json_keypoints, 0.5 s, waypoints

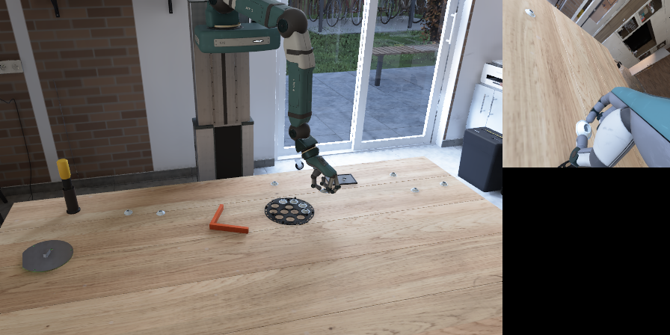R 487 263 60, 8 -8 -99, 78 63 1, 14, tips 17 27 107, 18 67 107, 7 45 63. Base. Camera 1682 -269 803, -87 20 -45, 22 97 -1
{"arm": {"points": [477.1, 272.5, 179.4, 473.5, 252.9, 59.9, 499.8, 273.9, 60.4], "thumb": [17.2, 27.4, 106.6], "index": [17.8, 67.2, 107.0], "middle": [6.6, 45.0, 62.8]}, "base": [0.0, 0.0, 0.000]}

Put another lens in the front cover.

{"arm": {"points": [437.7, 137.3, 169.0, 445.5, 108.0, 52.4, 462.2, 119.0, 52.5], "thumb": [17.6, 33.3, 104.4], "index": [18.3, 62.5, 105.4], "middle": [6.6, 45.0, 62.7]}}
